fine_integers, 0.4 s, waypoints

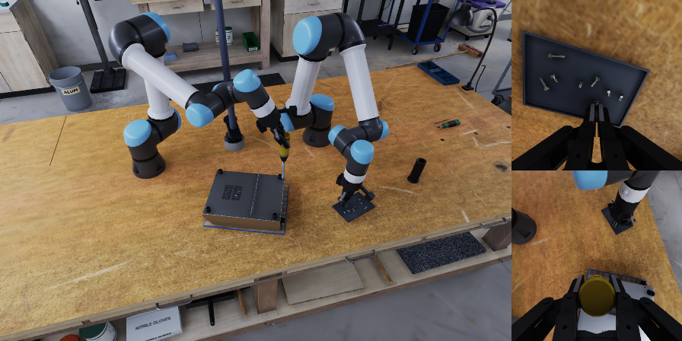R 370 132 283, 10 47 -88, 98 -20 1, 36. L 510 354 29, -5 -2 -100, 55 -83 -1, 2. Camera 1235 -184 999, -71 17 -69, 25 97 -2
37009,13156,28291,-21457,-17578,-5593,3601,51021,35365,2868,30039,9093,-797,249

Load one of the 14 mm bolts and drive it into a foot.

37003,13156,28655,-21455,-17570,-5617,2622,51029,35360,3068,30059,8938,-845,282
